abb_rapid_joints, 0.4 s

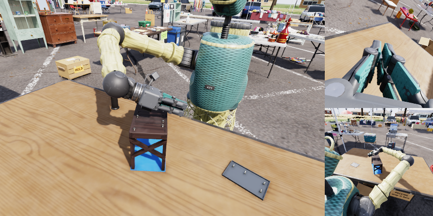R joints 116 36 62 87 3 -71 77, 735 -4 239, -44 82 -36, 84 52 15, 6. Torso joints 433. Base. Camera 1244 162 564, -77 -36 -53, -45 89 5
MoveAbsJ [115.7,36.0,62.1,87.4,2.9,-71.3,76.6], vmax, fine, tool0;
g_MoveTo 5.9;
Set_torso [433.2];
Set_base [0.0,0.0,0.0];

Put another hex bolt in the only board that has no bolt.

MoveAbsJ [112.1,41.5,63.7,86.1,5.5,-77.5,72.9], vmax, fine, tool0;
g_MoveTo 0.5;
Set_torso [435.4];
